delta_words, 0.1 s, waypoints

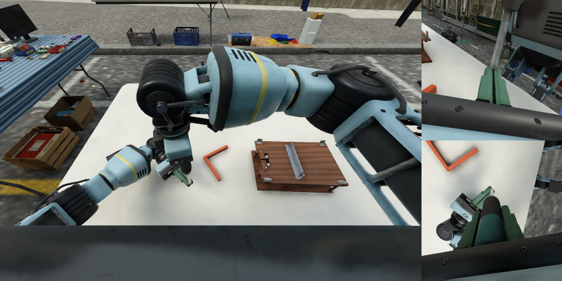R -72 343 207, 1 100 1, 26 0 -97, 33. L -78 507 214, 71 0 -70, -70 0 -71, 2. Base. Camera 606, 0 78 62, 100 0 0

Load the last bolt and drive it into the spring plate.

R right 0 tipaway 0 close 33 L right 0 tipaway 0 open 15 B500500500
